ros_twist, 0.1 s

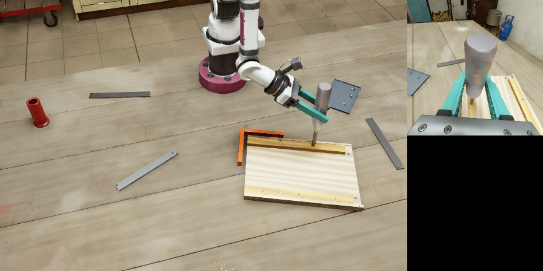R 391 161 916, 45 77 -46, 87 -50 1, 36. Camera 1045 -352 1668, -65 18 -74, 26 97 0

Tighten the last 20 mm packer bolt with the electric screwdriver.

twist: {linear: {x: -0.034, y: -0.049, z: -0.008}, angular: {x: 0.35, y: -0.20, z: 0.02}}
gripper: {position: 0.000}
